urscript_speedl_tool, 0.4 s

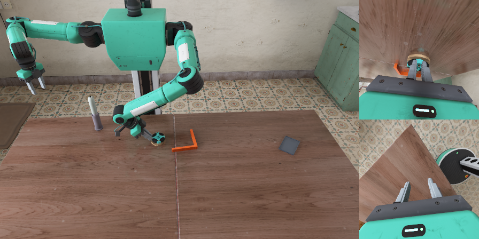R -707 723 1077, 0 100 1, 43 0 90, 48. L -161 951 967, 59 80 9, -16 0 99, 13. Base. Camera 989, 0 65 76, 100 0 0

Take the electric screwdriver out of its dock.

speedl(in_tool([-0.033, 0.015, -0.007, -0.01, -0.01, -0.06]), a=5) # right
rq_move(137) # right
speedl(in_tool([-0.001, 0.000, -0.023, 0.00, 0.01, 0.00]), a=5) # left
rq_move(225) # left
set_base([0.000, 0.000, 0.000])
